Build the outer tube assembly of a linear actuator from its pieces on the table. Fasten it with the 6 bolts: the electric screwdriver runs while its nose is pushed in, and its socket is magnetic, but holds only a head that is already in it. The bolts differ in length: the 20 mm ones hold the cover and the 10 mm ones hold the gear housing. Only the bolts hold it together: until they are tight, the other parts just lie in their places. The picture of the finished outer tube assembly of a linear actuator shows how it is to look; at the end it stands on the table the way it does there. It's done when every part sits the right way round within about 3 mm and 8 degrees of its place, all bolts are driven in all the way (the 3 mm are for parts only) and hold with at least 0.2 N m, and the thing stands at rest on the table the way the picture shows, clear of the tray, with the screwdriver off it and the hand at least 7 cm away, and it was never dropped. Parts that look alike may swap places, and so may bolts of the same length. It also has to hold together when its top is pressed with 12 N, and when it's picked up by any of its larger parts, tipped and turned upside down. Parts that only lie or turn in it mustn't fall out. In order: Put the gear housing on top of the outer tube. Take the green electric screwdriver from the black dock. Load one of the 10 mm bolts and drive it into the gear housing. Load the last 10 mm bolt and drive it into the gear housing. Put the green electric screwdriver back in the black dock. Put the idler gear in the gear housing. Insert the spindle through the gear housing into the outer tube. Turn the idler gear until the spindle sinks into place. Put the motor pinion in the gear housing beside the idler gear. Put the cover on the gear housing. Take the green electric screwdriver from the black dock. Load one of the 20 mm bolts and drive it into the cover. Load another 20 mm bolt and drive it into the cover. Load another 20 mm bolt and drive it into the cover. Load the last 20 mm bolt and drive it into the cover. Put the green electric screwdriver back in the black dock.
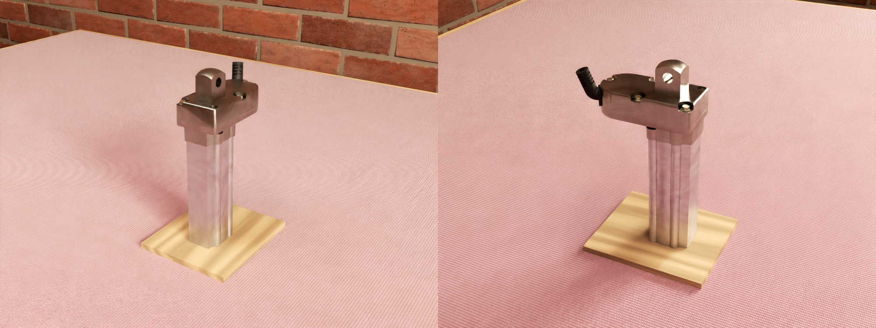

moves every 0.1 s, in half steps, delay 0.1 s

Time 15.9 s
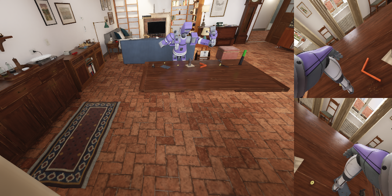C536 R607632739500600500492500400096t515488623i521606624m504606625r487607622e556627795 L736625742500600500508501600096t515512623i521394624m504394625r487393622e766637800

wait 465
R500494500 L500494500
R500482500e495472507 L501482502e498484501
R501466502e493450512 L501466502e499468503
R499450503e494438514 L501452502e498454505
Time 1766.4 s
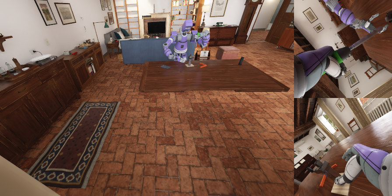C536 R638675735596526512513500401070t515504624i521589625m504589625r487589622e575645823 L672599725455510411589491454000t514461623i518453624m507460576r490461573e734640802

Rt500487499i495513498m502459460r502453464
Rt500489498i496510498m503472457r502462450
Rm502490471r502483462
Rm500499489
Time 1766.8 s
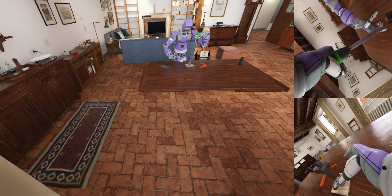C536 R638675735596526512513500401069t515491624i516603624m506546587r489543588e575645823 L672599725455510411589491454000t514461623i518453624m507460576r490461573e734640802

Rm500499496r501499494
Rr500500495
hold
hold
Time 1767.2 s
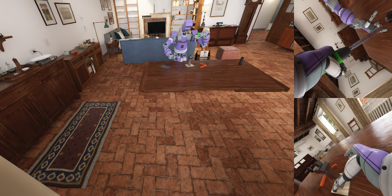C536 R638675735596526512513500401072t515488623i515606624m506543575r490539568e575645823 L672599725455510411589491454000t514461623i518453624m507460576r490461573e734640802

hold
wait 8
R496500502500502500500t501503501i500490502
R487500502497506504500t500509502i499485502
R472502503495514507500t500511501i499484496
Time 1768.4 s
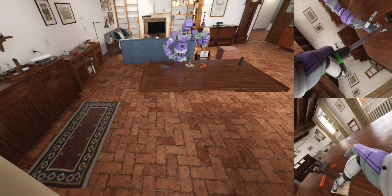C536 R638676735596526511511500401067t515489623i515600625m506543574r490540566e575645823 L672599725455510411589491454000t514461623i518453624m507460576r490461573e734640802

R460504504492522511500t500512500i500488491
R448508508490528512500t500509497i501489484
R443508510488530512500t500509492i501489487
R438508510487532515500t500512484i501489491
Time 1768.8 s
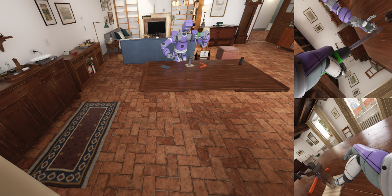C536 R630677735594533496498495400045t515503624i515583616m506543574r490540566e566644830 L672599725455510411589491454000t514461623i518453624m507460576r490461573e734640802

R437508509488532517500t501511485i502490497
R440510510487532515500t501512489i501490499
R439510508487532515500t501511496i501489500
R442510509492532515500t501511499i500495501
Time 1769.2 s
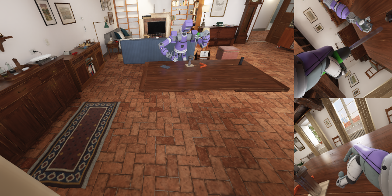C536 R616679736586542471475484404024t516517608i517569607m506543574r490540566e558646841 L672599725455510411589491454000t514461623i518453624m507460576r490461573e734640802

R442508509495532518500t501509500i500496500
R444508508501532520500t501506500i500498500 L500498500
R451506504509530518500i500499500e481450503
R454504502518528518500t500501498i501492497m500501499r500501499
